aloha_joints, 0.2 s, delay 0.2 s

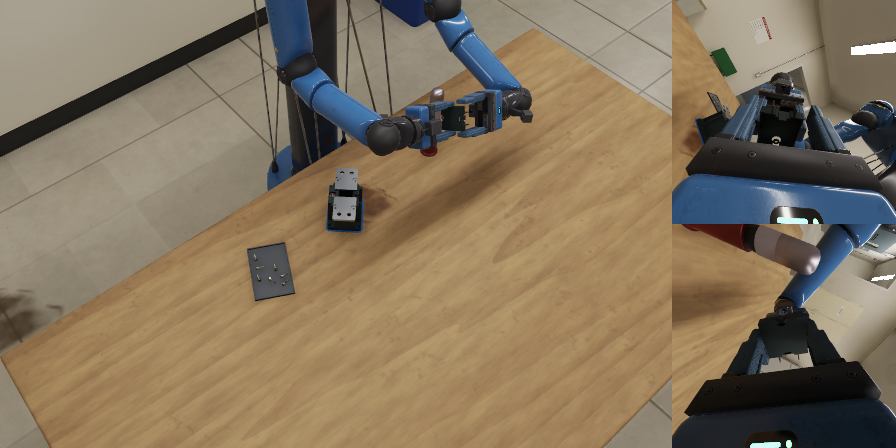R joints 1 1 100 70 -95 -21, 441 -15 229, 1 94 -34, -52 30 80, 59. L joints 0 10 63 109 -96 133, 472 9 242, 0 -94 35, -50 30 81, 68. Torso joints 742. Base. Camera 1140 -924 1359, -45 37 -81, 63 77 -1
[0.004, 0.173, 1.092, 1.907, -1.675, 2.330, 0.72, 0.022, 0.010, 1.747, 1.227, -1.651, -0.375, 0.63, 0.742, 0.000, 0.000, 0.000]

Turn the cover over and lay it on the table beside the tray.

[0.080, 0.195, 1.031, 1.866, -1.754, 2.290, 0.78, 0.025, 0.010, 1.749, 1.228, -1.655, -0.374, 0.53, 0.742, 0.000, 0.000, 0.000]
